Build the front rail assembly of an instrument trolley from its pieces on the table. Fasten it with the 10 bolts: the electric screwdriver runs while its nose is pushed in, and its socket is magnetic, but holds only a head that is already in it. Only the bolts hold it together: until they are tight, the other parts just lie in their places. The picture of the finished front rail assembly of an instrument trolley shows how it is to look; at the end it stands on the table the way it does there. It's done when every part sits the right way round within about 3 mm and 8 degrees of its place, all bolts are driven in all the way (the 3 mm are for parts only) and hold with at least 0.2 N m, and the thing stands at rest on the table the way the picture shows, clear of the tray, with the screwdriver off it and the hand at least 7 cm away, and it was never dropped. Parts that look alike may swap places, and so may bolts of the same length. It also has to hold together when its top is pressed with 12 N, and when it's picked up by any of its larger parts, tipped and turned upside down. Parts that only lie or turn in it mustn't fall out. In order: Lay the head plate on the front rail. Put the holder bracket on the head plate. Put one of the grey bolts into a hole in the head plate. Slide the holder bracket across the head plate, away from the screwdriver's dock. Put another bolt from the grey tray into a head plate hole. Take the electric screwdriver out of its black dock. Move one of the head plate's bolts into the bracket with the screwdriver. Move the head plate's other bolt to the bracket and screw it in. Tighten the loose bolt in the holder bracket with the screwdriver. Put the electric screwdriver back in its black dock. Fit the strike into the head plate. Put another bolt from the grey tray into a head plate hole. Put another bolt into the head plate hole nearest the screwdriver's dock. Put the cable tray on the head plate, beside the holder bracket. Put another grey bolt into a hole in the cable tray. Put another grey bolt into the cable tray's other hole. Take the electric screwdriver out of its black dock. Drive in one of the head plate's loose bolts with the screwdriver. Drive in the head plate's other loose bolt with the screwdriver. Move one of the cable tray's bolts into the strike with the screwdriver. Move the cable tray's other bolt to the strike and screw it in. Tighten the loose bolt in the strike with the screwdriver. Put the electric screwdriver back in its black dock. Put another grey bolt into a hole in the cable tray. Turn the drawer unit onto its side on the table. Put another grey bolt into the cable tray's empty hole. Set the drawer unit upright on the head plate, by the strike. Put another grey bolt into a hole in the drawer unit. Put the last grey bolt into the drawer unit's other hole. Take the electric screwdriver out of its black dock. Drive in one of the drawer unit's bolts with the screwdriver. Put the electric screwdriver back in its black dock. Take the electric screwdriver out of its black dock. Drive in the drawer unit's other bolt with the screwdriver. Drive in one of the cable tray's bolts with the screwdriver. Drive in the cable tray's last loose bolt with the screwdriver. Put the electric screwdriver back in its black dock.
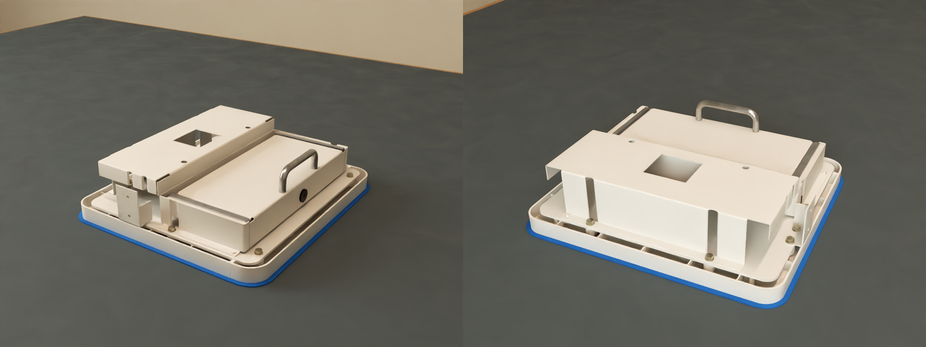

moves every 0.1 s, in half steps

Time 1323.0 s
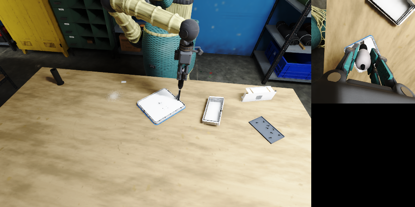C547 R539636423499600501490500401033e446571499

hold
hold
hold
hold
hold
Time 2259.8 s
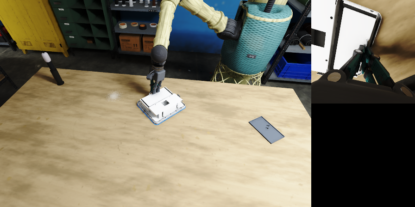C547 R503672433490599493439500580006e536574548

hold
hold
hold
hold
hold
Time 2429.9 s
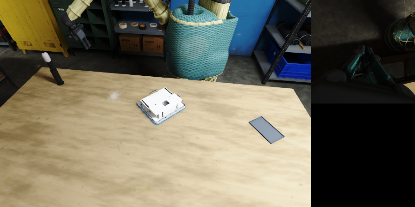C547 R369663546517594529586500450006e453544568

R503498472500496500500 B500500580
R503498482 B500500581
R502500492 B500500579
R500500502 B500500576
R498500510 B500500573
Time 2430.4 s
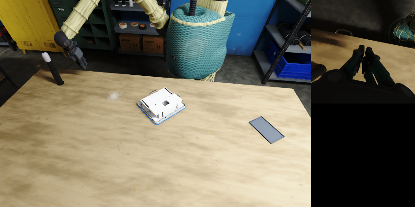C547 R384663482507594533598500479006e456545530

R493498518498502500500e491496518 B500500568
R491498524498504500500 B500500562
R487498531500506500500 B500500555
R480500537500506500500 B500500547
R476500541500506500500e485494525 B500500537
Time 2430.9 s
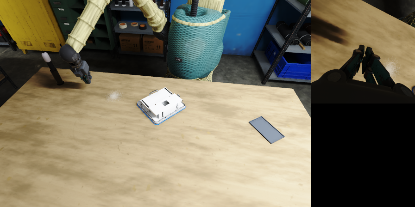C547 R401663448501594533600499498006e463544508

R472500549500508500500 B500500528
R470500553500508500500 B500500518
R470498553500508500500e481490531 B500500508
R468498553500508500500
R472498543500508500500
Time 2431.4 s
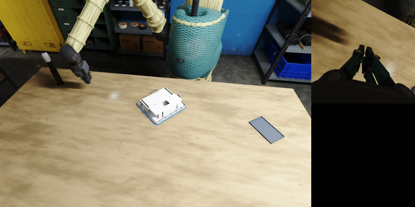C547 R399663451502594533600499496006e461542510

R485500527
R495500512500502500500
hold
hold
hold
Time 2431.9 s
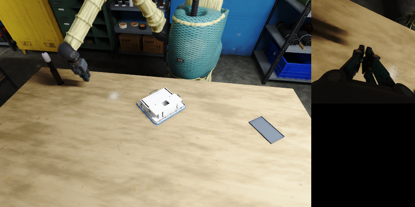C547 R396663455503594533600499494006e460541512

hold
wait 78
R500490500
R500478502
R502464502
R504456502
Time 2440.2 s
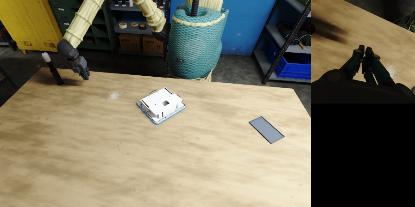C547 R396659455503594533600499494006e461539513

R504460500
R502472500e503492512
R500486500
hold
hold
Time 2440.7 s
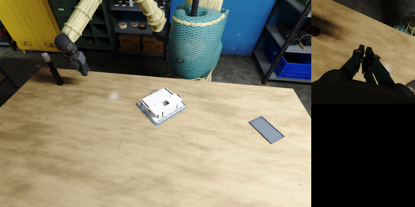C547 R397653455503594533600499494006e463537515

hold
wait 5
R502498498500498500500
R504500496500494500500
R508502494498490500500
R512504493498486500500
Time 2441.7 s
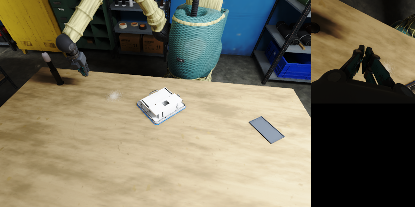C547 R398653454501595532600499499006e463537516

R516504491498482500500
R521504489498478500500e518492497
R525504487496472500500
R529506483496468500500
R531508481496464500500e522490503
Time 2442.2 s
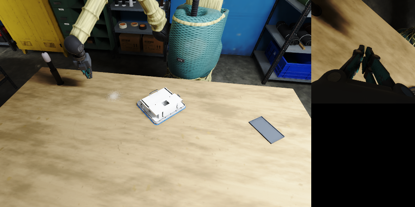C547 R404655451494595529597499524006e467535516

R535508480496460500500
R541506480496456498500e520486509
R541506478494452498500
R543508476494450496500e515488515
R547508476496446496500
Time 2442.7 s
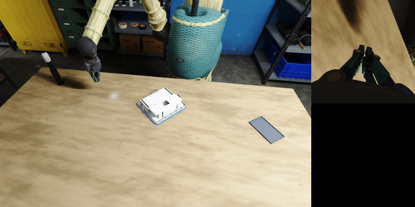C547 R415657445485597520577499564006e472532518

R551508476496444496500e509488518
R553508478494442496500e505488520
R555506477494440494500e499490524
R557506477496438494500
R555506479498436492500e487496523
